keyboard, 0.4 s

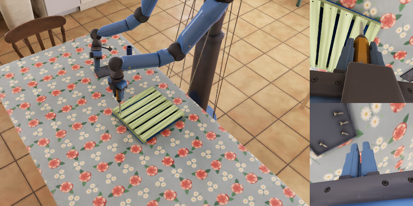R -343 1349 1528, 0 87 -49, 38 -45 -81, 9. L -166 1212 1160, 0 100 1, -78 0 63, 29. Base. Camera 1414, 2 74 68, 100 -2 0

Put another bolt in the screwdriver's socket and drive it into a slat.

R> a13 f4 w34 i12 q17 j18 L> f1 x28
